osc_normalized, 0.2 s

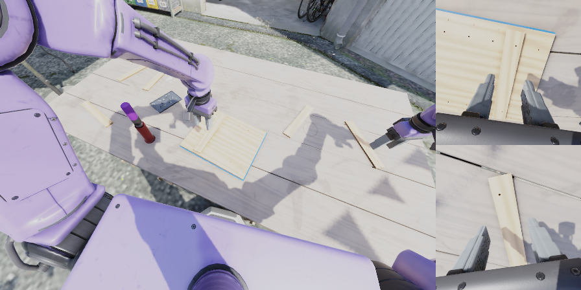R 550 -562 824, 0 0 -100, -29 96 0, 58. L 448 147 886, 0 -1 -100, 30 95 -1, 41. Base. Camera 116 15 1326, 49 11 -86, 22 -97 0

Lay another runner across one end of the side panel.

[-0.003, -0.001, -0.131, 0.000, 0.000, 0.000, -0.24, 0.000, 0.000, 0.000, 0.000, 0.000, 0.000, 0.13, 0.000, 0.000, 0.000]
